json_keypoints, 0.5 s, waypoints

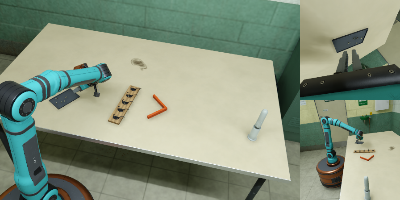R 546 225 84, -31 64 -71, -95 -12 30, 12. Base. Camera -185 -754 1199, 59 39 -71, 59 -80 5
{"arm": {"points": [583.1, 149.0, 169.4, 561.5, 227.2, 79.5, 531.3, 223.5, 89.2]}, "base": [0.0, 0.0, 0.000]}

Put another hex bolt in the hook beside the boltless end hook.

{"arm": {"points": [523.0, 207.4, 124.4, 504.0, 304.6, 54.8, 473.9, 293.7, 55.1]}}
